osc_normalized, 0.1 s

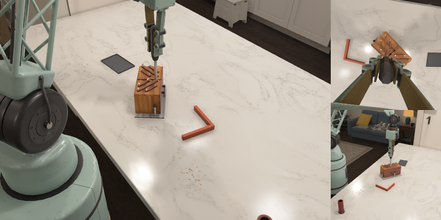R 574 -127 258, 0 2 -100, 64 77 1, 28. Base. Camera -384 -426 822, 73 20 -65, 26 -97 0

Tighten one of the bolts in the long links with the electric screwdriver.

[0.002, -0.003, -0.003, 0.000, -0.003, -0.220, 1.00, 0.000, 0.000, 0.000]
